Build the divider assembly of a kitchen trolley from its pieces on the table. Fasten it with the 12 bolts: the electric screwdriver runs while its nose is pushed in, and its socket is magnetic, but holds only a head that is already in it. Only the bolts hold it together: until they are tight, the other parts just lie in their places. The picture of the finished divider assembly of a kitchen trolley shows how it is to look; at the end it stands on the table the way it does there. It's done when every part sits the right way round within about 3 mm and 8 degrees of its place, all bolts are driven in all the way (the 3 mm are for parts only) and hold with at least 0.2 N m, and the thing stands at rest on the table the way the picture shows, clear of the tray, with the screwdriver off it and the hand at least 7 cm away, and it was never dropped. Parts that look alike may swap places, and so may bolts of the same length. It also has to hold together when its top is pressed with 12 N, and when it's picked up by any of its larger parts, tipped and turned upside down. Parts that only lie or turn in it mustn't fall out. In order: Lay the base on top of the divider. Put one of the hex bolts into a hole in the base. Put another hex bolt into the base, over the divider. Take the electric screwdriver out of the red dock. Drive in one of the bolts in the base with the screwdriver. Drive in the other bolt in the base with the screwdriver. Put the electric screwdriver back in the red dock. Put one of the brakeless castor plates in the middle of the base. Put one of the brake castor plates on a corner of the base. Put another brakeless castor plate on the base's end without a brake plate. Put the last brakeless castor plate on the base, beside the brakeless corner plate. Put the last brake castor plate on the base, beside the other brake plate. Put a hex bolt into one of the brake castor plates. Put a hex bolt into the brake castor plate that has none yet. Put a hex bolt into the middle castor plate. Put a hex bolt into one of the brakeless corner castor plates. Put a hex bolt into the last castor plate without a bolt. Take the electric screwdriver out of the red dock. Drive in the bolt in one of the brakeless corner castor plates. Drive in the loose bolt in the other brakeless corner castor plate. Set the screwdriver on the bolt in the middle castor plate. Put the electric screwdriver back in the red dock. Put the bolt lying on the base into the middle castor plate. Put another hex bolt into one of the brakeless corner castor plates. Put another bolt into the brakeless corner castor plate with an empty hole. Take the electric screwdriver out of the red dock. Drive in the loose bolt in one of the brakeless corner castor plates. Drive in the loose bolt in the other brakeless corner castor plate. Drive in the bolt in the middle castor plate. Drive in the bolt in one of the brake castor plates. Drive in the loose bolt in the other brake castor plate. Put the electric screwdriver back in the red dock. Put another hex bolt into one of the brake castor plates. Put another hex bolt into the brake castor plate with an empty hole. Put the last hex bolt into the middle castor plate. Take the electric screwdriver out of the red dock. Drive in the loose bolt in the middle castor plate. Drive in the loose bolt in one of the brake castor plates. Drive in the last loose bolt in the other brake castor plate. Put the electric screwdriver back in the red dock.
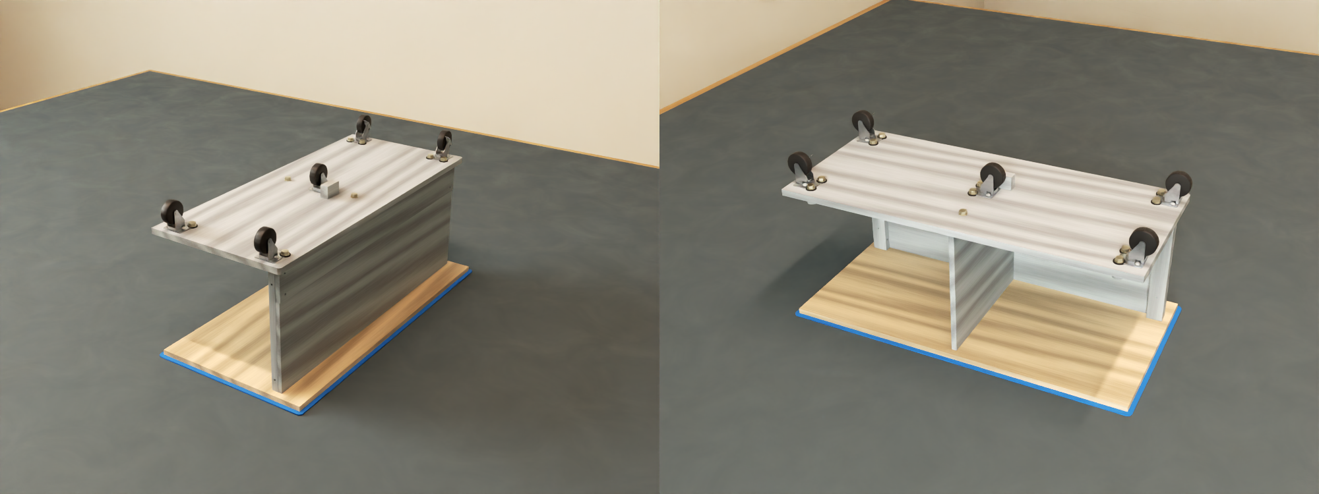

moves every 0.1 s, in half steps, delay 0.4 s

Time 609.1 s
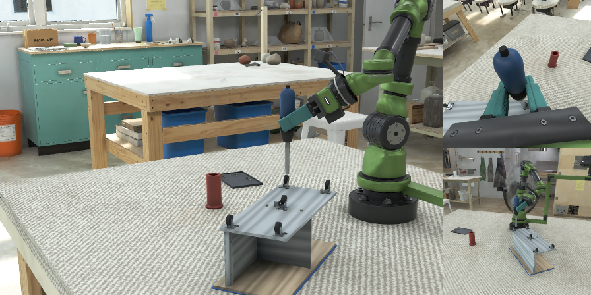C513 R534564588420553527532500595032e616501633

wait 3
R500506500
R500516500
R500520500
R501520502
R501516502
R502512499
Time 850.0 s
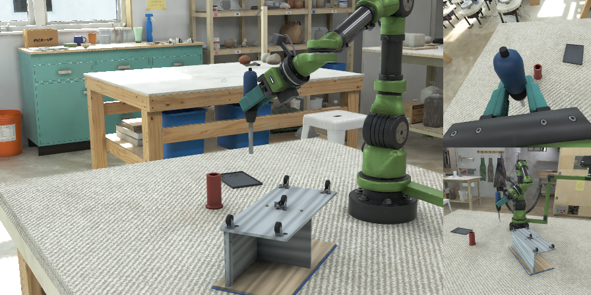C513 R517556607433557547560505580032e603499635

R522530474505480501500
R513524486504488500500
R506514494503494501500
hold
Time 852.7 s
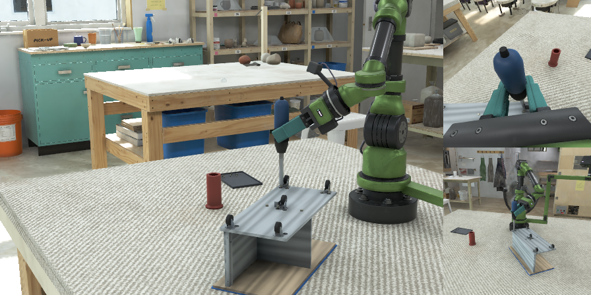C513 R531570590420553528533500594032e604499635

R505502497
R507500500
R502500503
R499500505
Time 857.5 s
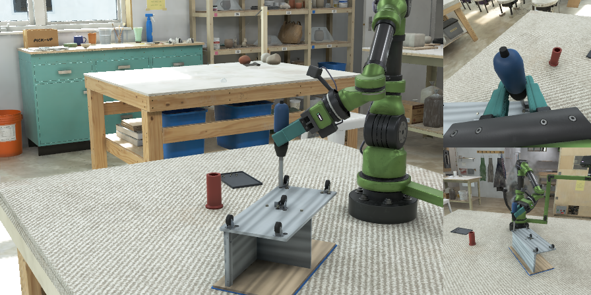C513 R531572590420553528532500595032e603499634

hold
hold
R498508501
hold
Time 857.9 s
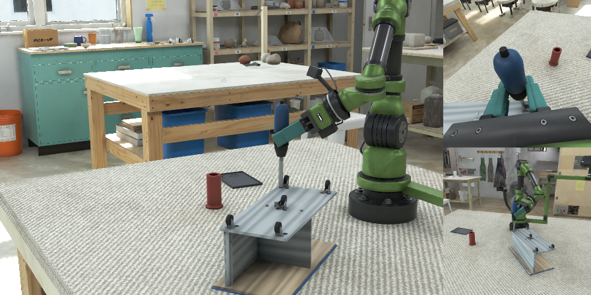C513 R531572590420553528533500595032e603499634

hold
hold
hold
hold
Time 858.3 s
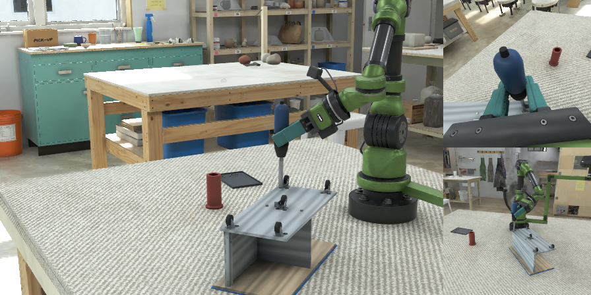C513 R531572590420553528532500595032e603499633

R500508500
hold
hold
R498508501
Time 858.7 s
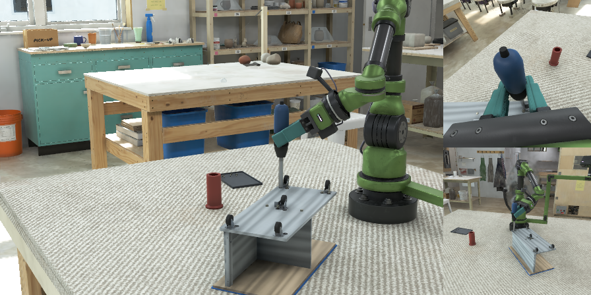C513 R531572590420553528532500595032e603499633

hold
hold
hold
hold
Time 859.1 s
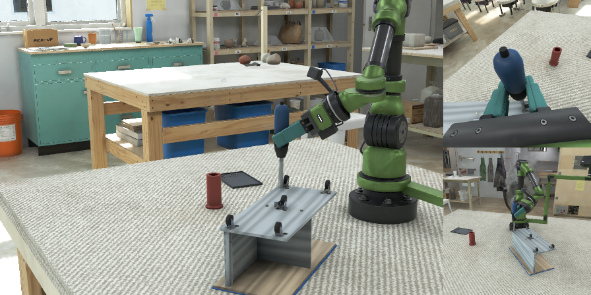C513 R531572590420553528532500595032e603499633

hold
hold
hold
hold
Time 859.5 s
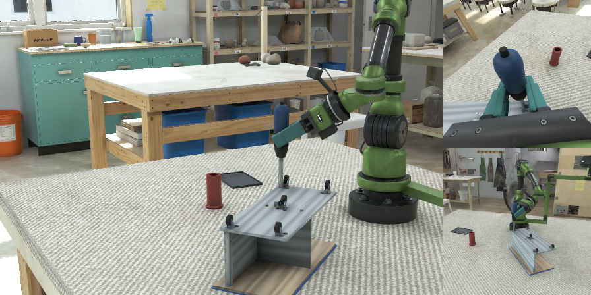C513 R531573590420553528532500595032e603499633

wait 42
R498506501
R500500500
R500492500
R500486500
R500480500
R500468500
R502462499499506498500
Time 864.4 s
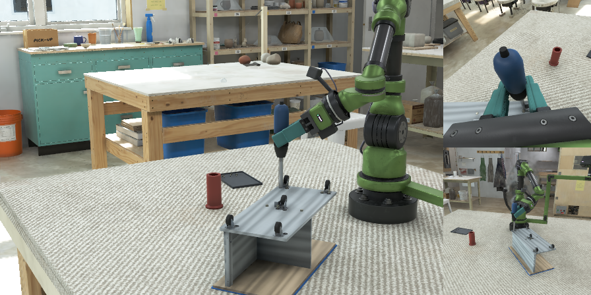C513 R531572590420553528533500595032e603499633

R504458495497514495500
R522458483499516494500
R547462466500510496500
R567472457499502498500
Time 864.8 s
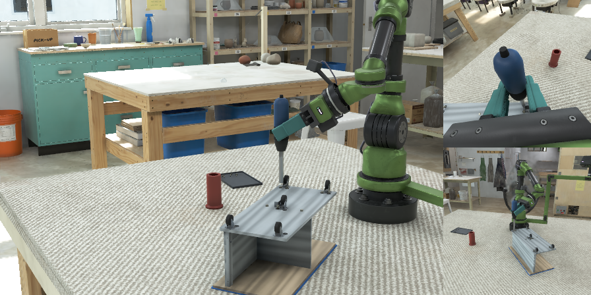C513 R531568590420553527532500595032e605499636

R578488460499494503500
R576504468500490504500
R563512478500492504500
R545518486502492503500
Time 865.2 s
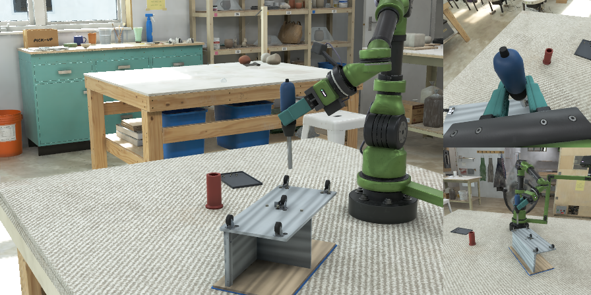C513 R536559586425557534541500591032e604499635

R526524492502492503500
R512526498502494503500
R504524500
R502524499
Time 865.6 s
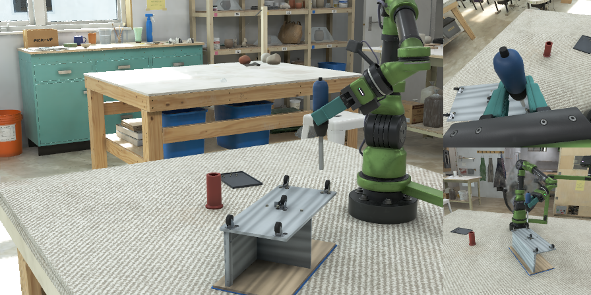C513 R552559579422555530536501593032e604499634

R500522500
R500518500
R500514500
R500508500
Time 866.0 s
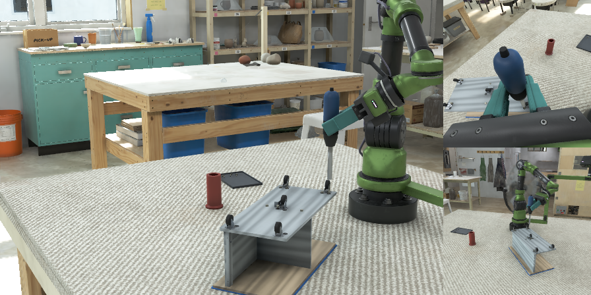C513 R556564578420553527532500595032e604499632

R500506500
R500504500
R499502503
hold
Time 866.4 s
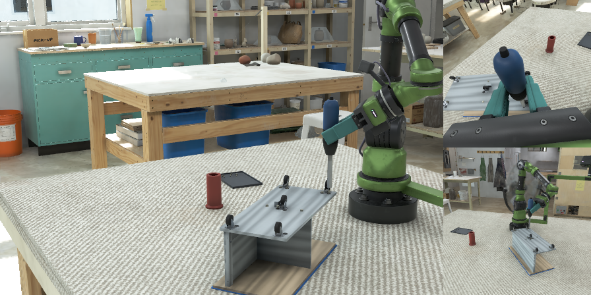C513 R556569578420553527532500595032e603499629

R496500500
R496500498
R500500496
R502500496
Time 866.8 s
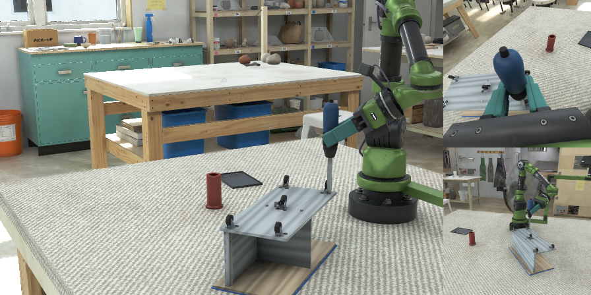C513 R556570578420553527532500595032e602499629

R506500499
R505500501
R503500505
R500498504
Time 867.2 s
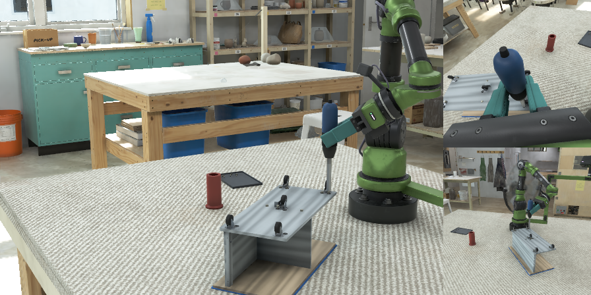C513 R555570577420554528533500595032e602499628

R497498502
R495498499
R495500496
R500500496
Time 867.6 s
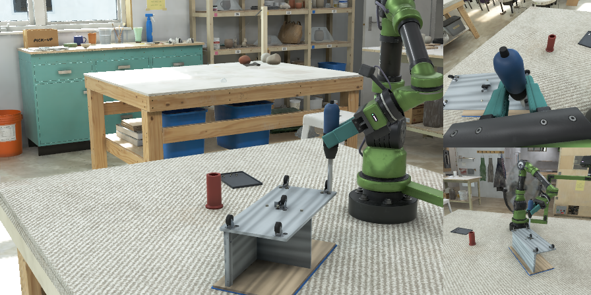C513 R556570578420553527532500595032e602499628

R502500496
R505500497
R505500501
R503502505
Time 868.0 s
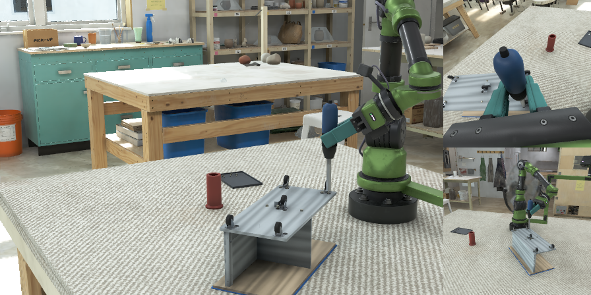C513 R555570578420554527532500595032e602499628

R500502504
R498502504
R496502500
R497504499
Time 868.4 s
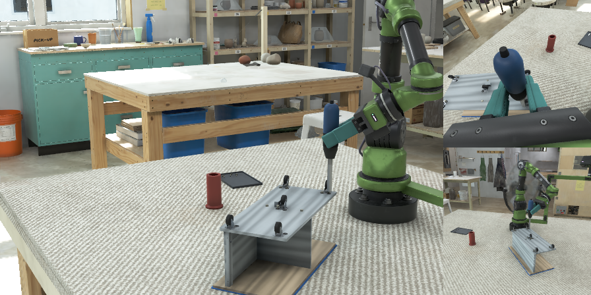C513 R556570577420553528532500595032e602499628

R499502498
R501502497
R502504499
hold
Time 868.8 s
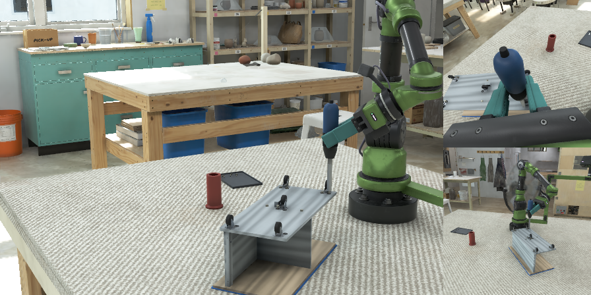C513 R556570578420553527532500595032e602499629

hold
hold
hold
hold
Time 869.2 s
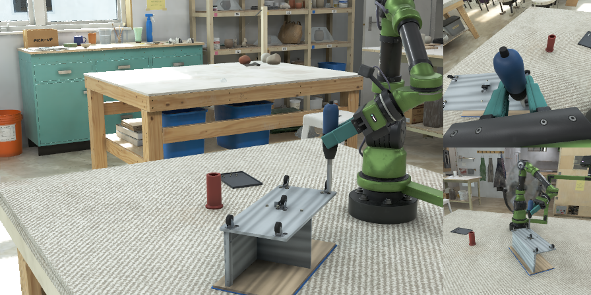C513 R556571577420553528532500595032e602499628

hold
R500504500
hold
R500506500
R500508500
R500508500
hold
R500508500
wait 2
